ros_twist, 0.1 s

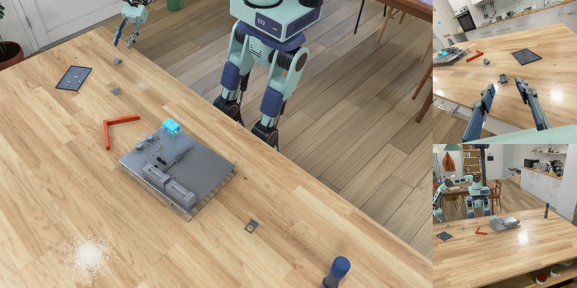R 390 -464 814, 81 43 -40, 47 -88 0, 56. Base. Camera 1067 844 1765, -45 -48 -75, -73 69 0

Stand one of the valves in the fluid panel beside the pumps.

twist: {linear: {x: 0.010, y: 0.011, z: -0.010}, angular: {x: 0.00, y: 0.00, z: 0.00}}
gripper: {position: 0.056}
cmd_vel: {linear: {x: 0.000, y: 0.000}, angular: {z: 0.00}}
